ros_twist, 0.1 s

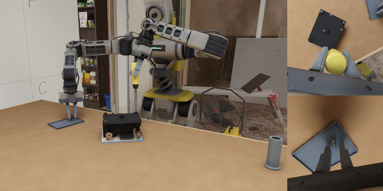R 430 -301 31, 0 0 -100, -82 57 0, 20. L 375 35 266, 26 -22 -94, -65 -76 0, 34. Base. Camera 1280 602 418, -84 -48 -23, -50 87 0

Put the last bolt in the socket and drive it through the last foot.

right_twist: {linear: {x: 0.001, y: 0.001, z: -0.042}, angular: {x: 0.00, y: 0.00, z: 0.00}}
right_gripper: {position: 0.020}
left_twist: {linear: {x: 0.000, y: 0.000, z: -0.005}, angular: {x: 0.00, y: 0.00, z: 0.00}}
left_gripper: {position: 0.024}
cmd_vel: {linear: {x: 0.000, y: 0.000}, angular: {z: 0.00}}
